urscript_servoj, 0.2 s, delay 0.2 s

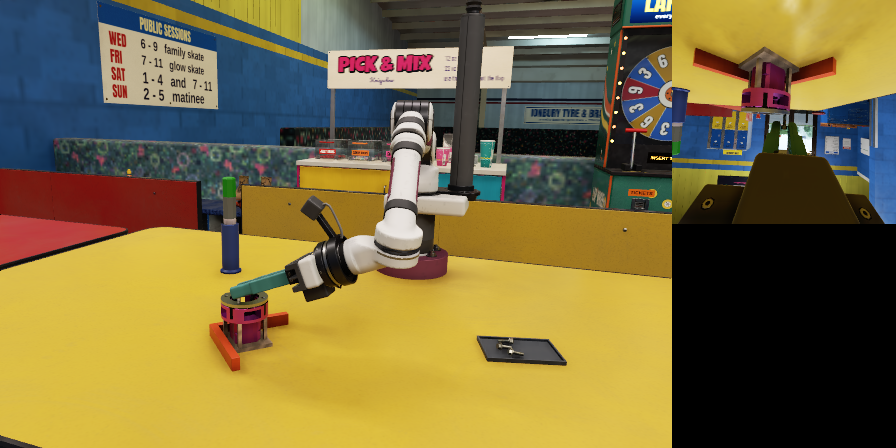R joints -8 74 56 -98 98 -79, 527 -155 97, 1 -93 -37, 100 0 3, 11. Camera 1145 196 340, -93 -31 -20, -32 95 2
servoj([-0.1331, 1.2901, 0.9760, -1.7191, 1.7081, -1.3730])
rq_move(220)

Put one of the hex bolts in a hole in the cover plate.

servoj([-0.1333, 1.3039, 0.9690, -1.7187, 1.7036, -1.3646])
rq_move(231)
